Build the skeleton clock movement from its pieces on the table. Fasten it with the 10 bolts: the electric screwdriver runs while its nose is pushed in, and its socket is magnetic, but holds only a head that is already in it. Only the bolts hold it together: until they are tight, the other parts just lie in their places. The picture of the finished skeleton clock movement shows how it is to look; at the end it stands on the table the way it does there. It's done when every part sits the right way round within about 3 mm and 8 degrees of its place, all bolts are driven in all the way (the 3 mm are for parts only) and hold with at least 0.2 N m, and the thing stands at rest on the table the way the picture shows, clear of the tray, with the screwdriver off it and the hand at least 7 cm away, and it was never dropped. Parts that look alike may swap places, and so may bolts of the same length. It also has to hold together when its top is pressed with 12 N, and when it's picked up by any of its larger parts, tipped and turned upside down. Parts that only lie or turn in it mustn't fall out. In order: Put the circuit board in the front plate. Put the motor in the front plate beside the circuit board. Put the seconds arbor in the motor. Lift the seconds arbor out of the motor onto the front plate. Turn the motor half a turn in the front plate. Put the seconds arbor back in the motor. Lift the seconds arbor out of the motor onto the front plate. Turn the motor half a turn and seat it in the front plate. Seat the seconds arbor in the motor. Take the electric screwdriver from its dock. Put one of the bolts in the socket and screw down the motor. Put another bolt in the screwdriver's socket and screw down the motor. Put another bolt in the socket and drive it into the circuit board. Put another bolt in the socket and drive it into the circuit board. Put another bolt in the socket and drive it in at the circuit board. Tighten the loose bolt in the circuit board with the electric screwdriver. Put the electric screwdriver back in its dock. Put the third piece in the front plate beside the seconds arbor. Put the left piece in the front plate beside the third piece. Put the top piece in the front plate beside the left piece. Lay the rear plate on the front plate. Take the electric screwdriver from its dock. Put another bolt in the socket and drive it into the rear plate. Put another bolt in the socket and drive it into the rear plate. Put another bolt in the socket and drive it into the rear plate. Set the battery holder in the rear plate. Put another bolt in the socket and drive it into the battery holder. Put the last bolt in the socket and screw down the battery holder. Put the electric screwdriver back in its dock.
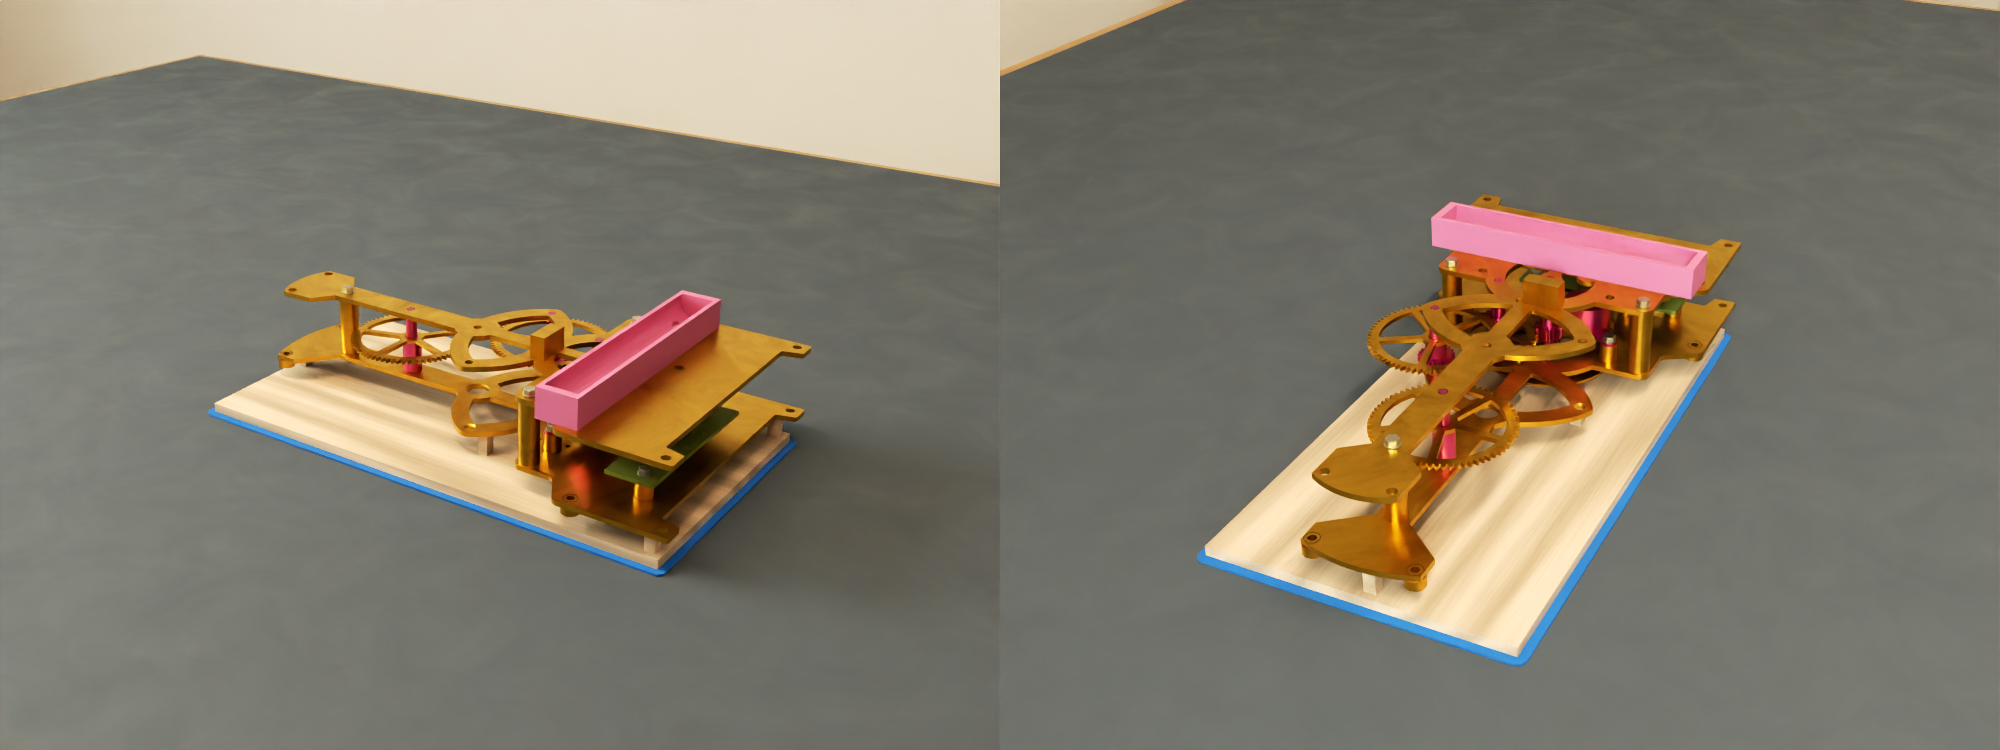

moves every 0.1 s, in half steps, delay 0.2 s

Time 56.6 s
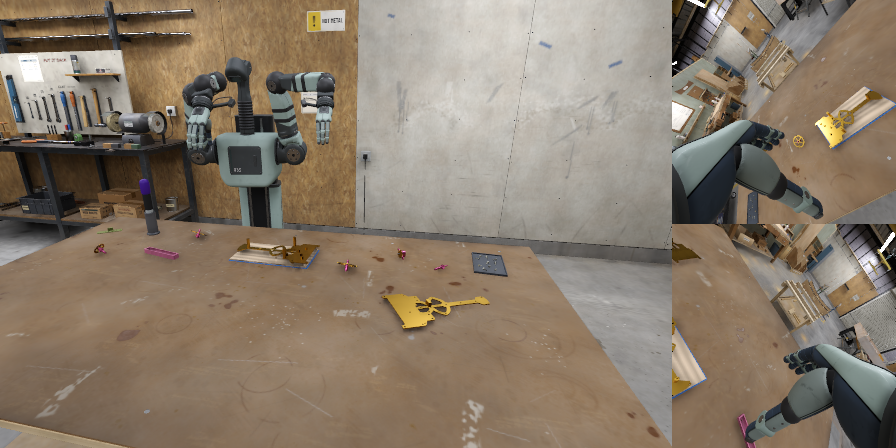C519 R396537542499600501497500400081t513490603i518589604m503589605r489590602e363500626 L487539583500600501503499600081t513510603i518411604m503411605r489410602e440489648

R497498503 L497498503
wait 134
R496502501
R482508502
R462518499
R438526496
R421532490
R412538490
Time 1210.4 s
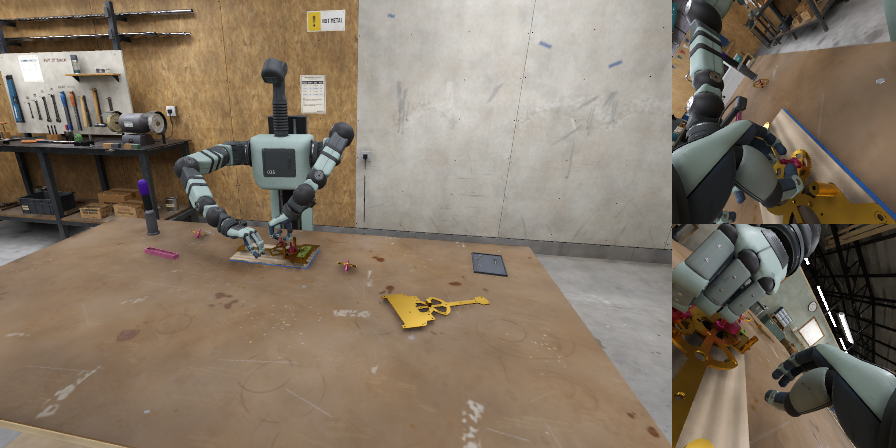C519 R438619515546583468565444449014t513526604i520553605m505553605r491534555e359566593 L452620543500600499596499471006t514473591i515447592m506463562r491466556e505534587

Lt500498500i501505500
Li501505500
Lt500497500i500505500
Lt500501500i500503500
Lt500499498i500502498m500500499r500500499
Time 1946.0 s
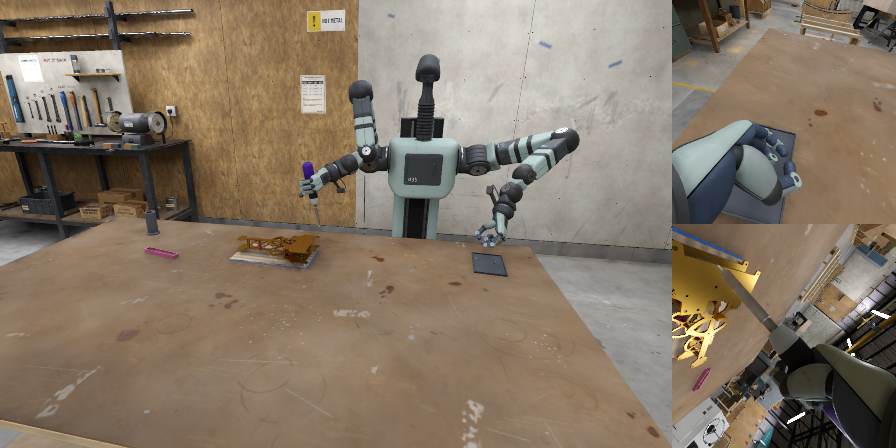C519 R462574544404522518485511402000t530553587i517530559m505529558r492527554e521501590 L615612520422562505475462589003t514471591i515449592m505463562r492466555e698539573

R452524521502514510500
R476534510500506506500e515538450
R493532502i501508489
R501518501
hold
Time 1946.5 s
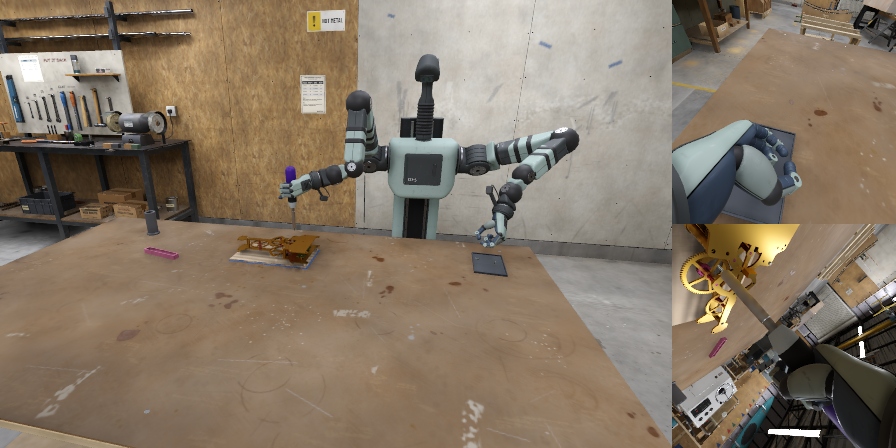C519 R451580549405512528473511404000t530553587i517530559m505529558r492527554e521510579 L615612520422562505475462589003t514471591i515449592m505463562r492466555e698539573

hold
hold
hold
hold
R501498501
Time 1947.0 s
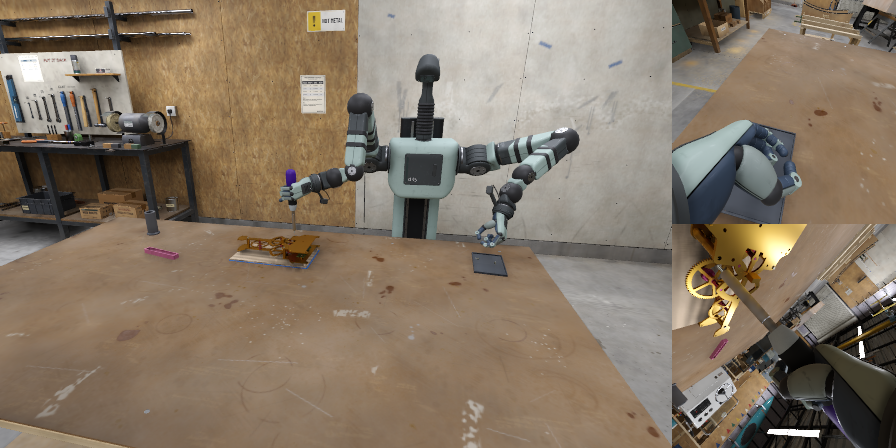C519 R451580549405512528473511404000t530553587i517530559m505529558r492527554e521510578 L615612520422562505475462589003t514471591i515449592m505463562r492466555e698539573

Rr500509489
hold
hold
Rm500508491
hold
hold
Rr499509489
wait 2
R499500501499500499500
R500504494
R503508491497500500500
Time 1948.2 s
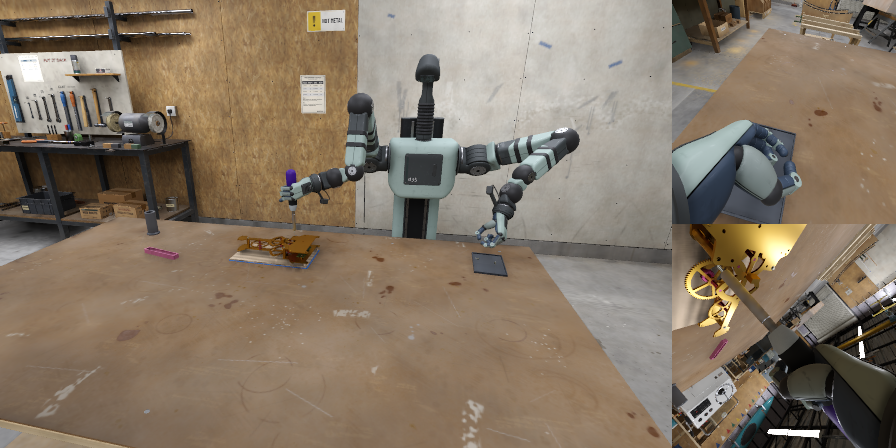C519 R451580549405512528473511404000t530553587i517530559m505529558r492527554e521510578 L615612520422562505475462589003t514471591i515449592m505463562r492466555e698539573

R503506494
hold
R501498504499500499500
R501498504
hold
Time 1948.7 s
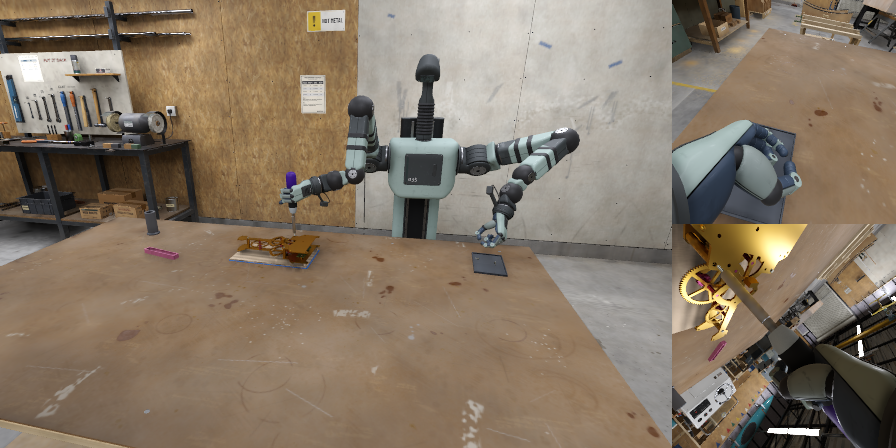C519 R451581547405512528473510404000t530553587i517530559m505529558r492527554e522512576 L615612520422562505475462589003t514471591i515449592m505463562r492466555e698539573

hold
hold
hold
Rm501508491
hold
hold
hold
hold
hold
Rm500508491
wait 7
Rm499508490
R499498501
R497498503
R497500503
R497502503
R499502501
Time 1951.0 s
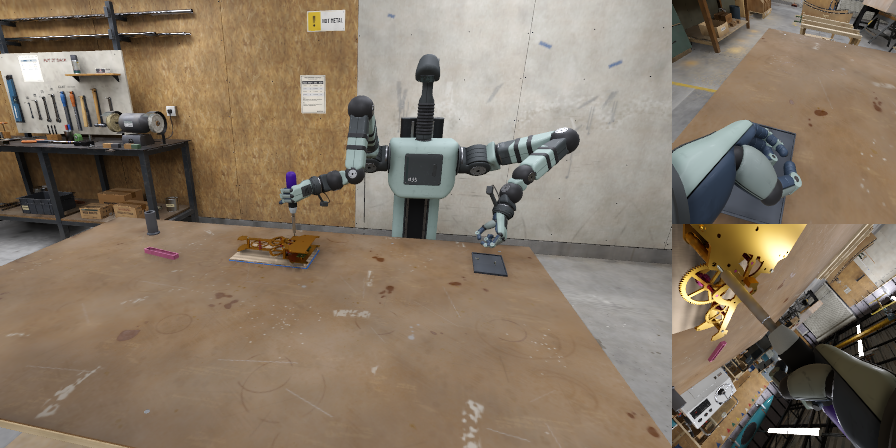C519 R451581547405512528473509404000t530553587i517530559m504529558r492527554e521512576 L615612520422562505475462589003t514471591i515449592m505463562r492466555e698539573

Rm501508491
R500500503r499509490
hold
R500502503
hold
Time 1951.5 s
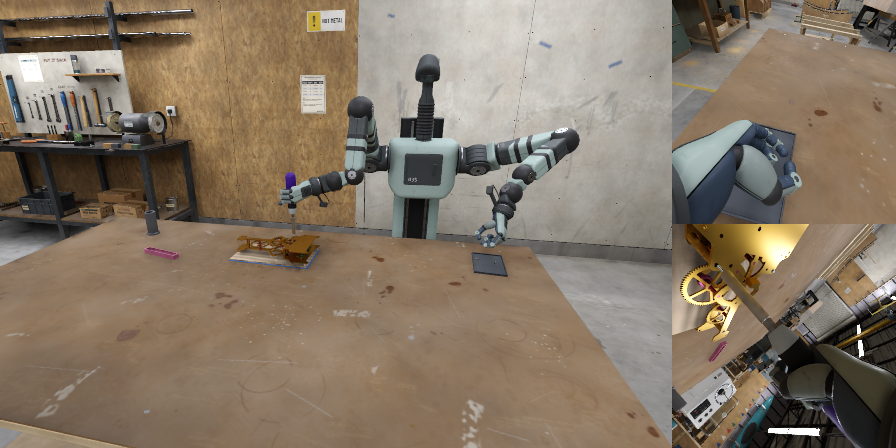C519 R450582547405512528473509404000t530553587i517530559m505529558r492527554e521513576 L615612520422562505475462589003t514471591i515449592m505463562r492466555e698539573

R500498503
hold
hold
Rr499509489
hold
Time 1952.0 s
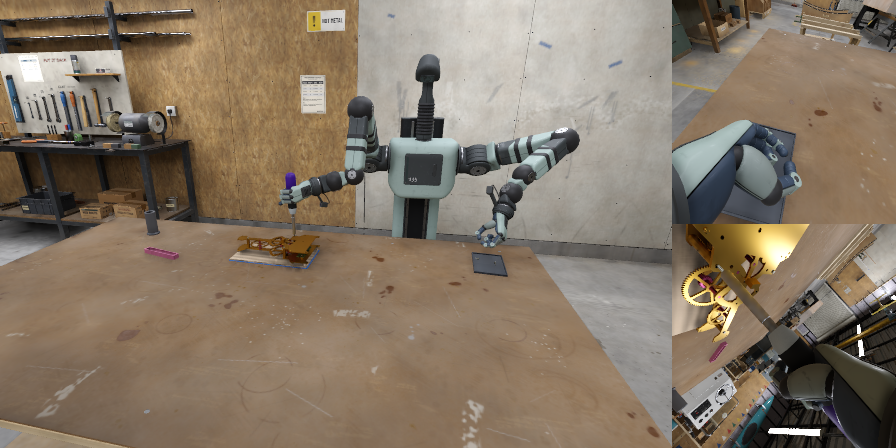C519 R451582547405513528473509404000t530553587i517530559m505530558r492527554e521513576 L615612520422562505475462589003t514471591i515449592m505463562r492466555e698539573

Ri502508490
hold
R501498501
hold
R500500500
R500502500
R501502501i501508489
Rm500508490
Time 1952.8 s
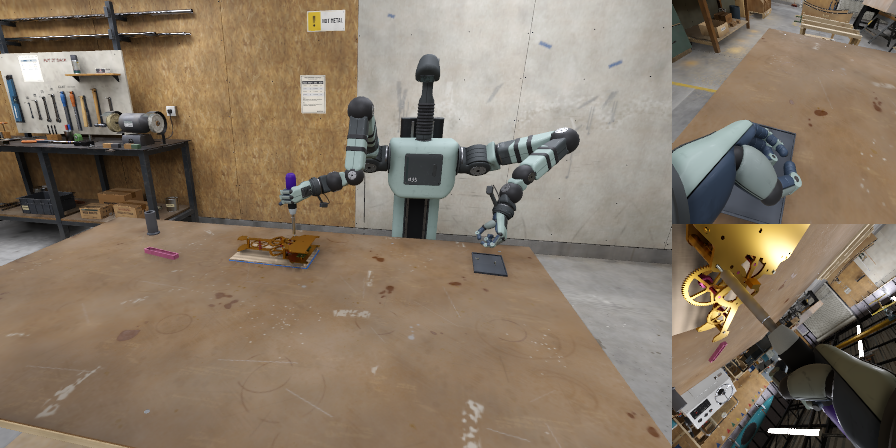C519 R451583547405512528473510404000t530553587i517530559m505530558r492527554e521513575 L615612520422562505475462589003t514471591i515449592m505463562r492466555e698539573

R501502501
hold
hold
hold
hold
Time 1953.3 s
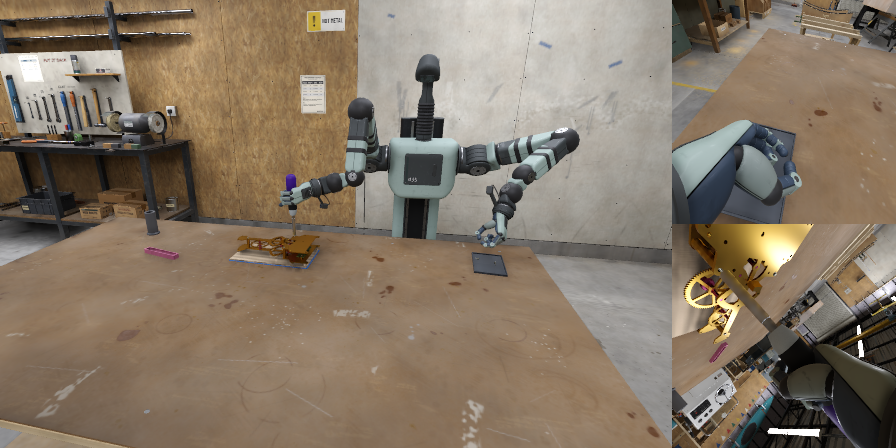C519 R451583547405512528473510404000t530553587i517530559m505529558r492527554e521514575 L614612520422562505475462589003t514471591i515449592m505463562r492466555e698539573

hold
R500500503r500509489
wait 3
R499500501
hold
R500498503
hold
hold
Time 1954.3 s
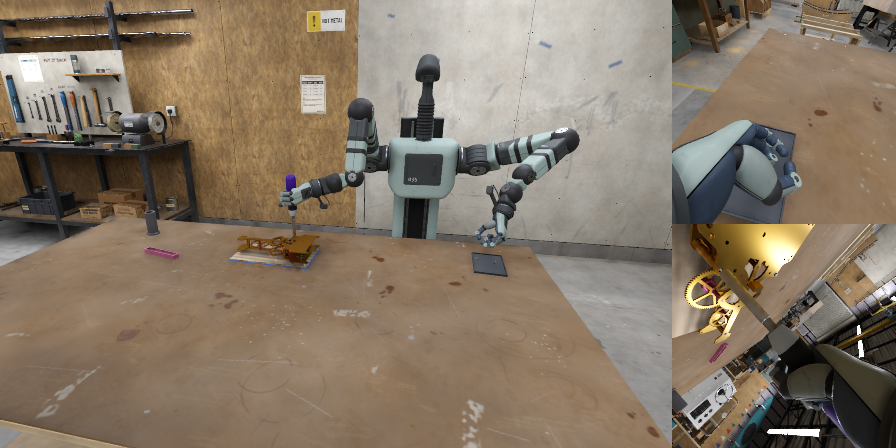C519 R451584547405512528473510404000t530553587i517530559m505529558r493527554e521514575 L615612520422562505475462589003t514471591i515449592m505463562r492466555e698539573

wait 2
Rr499509489
R500498500
hold
R500500500
Rm500508491
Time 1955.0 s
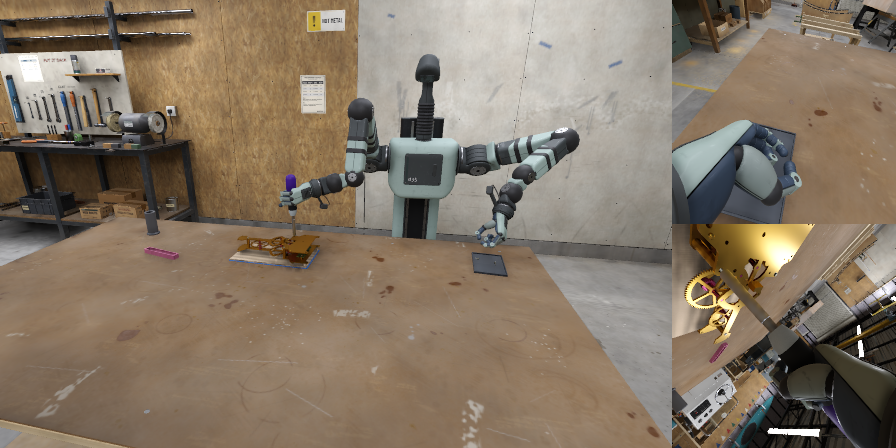C519 R451584547405512528473510404000t530553587i517530559m505529558r492527554e521514574 L615612520422562505475462589003t514471591i515449592m505463562r492466555e698539573

hold
Rt499503498
hold
R501500504497502500500t498503498
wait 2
Rt500501499
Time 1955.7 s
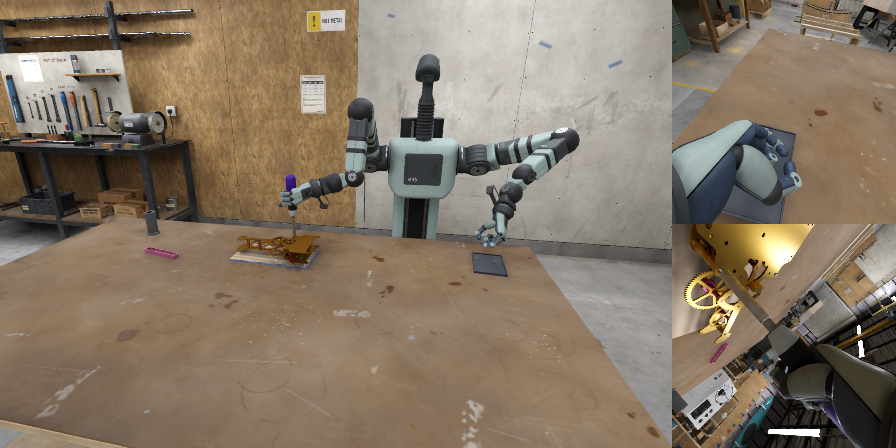C519 R451584547405512528473509404000t529554586i516530559m504530558r492527554e522514574 L615612520422562505475462589003t514471591i515449592m505463562r492466555e698539573

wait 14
R500498500
R500496500
R500496503
hold
hold
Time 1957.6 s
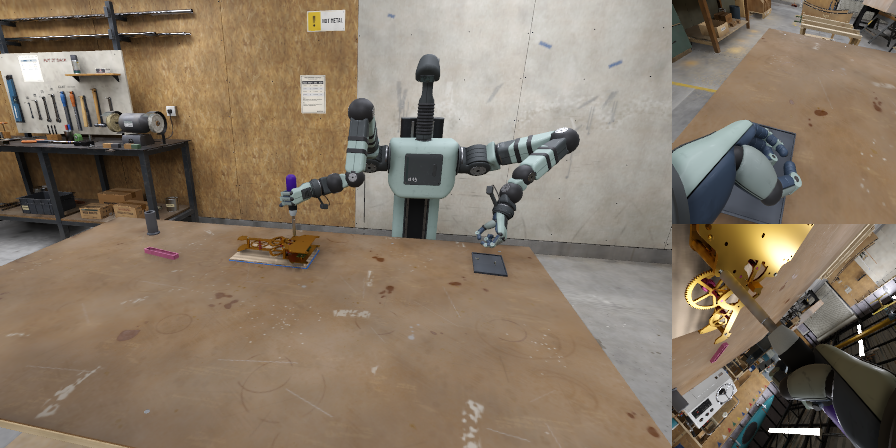C519 R451584547405512528473509404000t530553586i517530559m504529558r492527554e522514574 L615612520422562505475462589003t514471591i515449592m505463562r492466555e698539573

R500498503
hold
R500500503
hold
hold
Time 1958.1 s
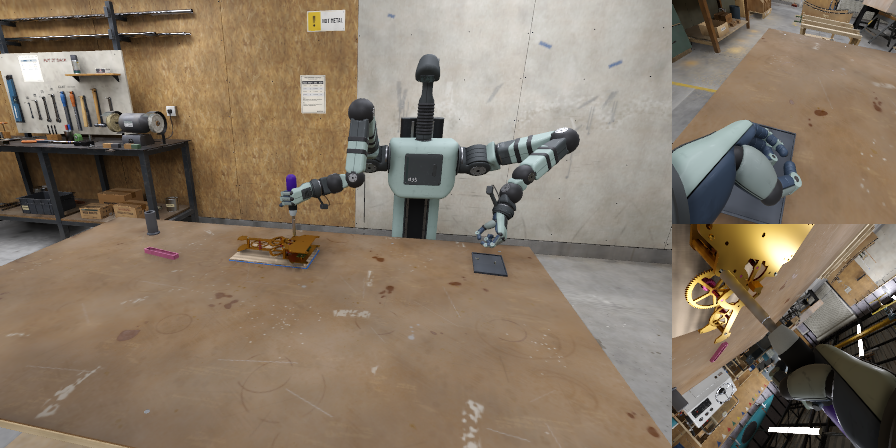C519 R451584547405512528472509404000t530553586i517530559m504529558r492527554e522515574 L615612520422562505475462589003t514471591i515449592m505463562r492466555e698539573

hold
Rm501508490
hold
hold
hold
hold
hold
Rr500509490
hold
hold
hold
Rm500508491
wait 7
R499498501
R499496501
R500494500r499509489
hold
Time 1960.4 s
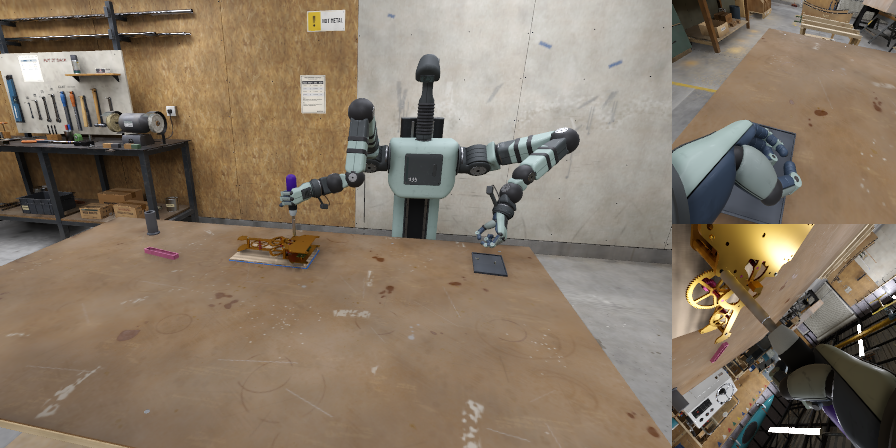C519 R451584548405512528473509404000t530553586i517530559m505529558r493527554e522514574 L615612520422562505475462589003t514471591i515449592m505463562r492466555e698539573

hold
R500498503499500499500m500508491
hold
R499502501
hold
